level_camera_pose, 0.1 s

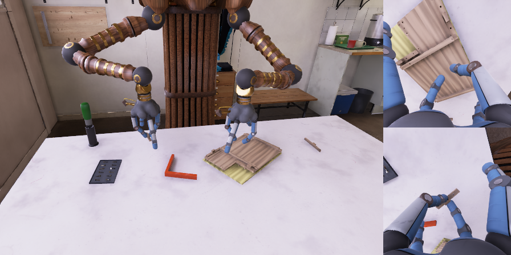R -202 561 955, 0 100 0, 91 0 42, 3, tips 0 -11 179, 115 0 177, 0 11 179, -116 0 177. L 229 553 907, 2 100 -2, -86 3 52, 26, tips 0 23 179, 146 0 157, 0 -23 179, -143 0 160. Base. Camera 629, 1 48 88, 100 -1 0
R449640489500600500591500542003t500500500i500500500m500500500r500500500 L557638477502600498414503552026t500500500i500500500m500500500r500500500 B500500500

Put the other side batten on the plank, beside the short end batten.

R461639484500600500596500529000t500507496m500489494 L570638480502600499409502541025r496500496
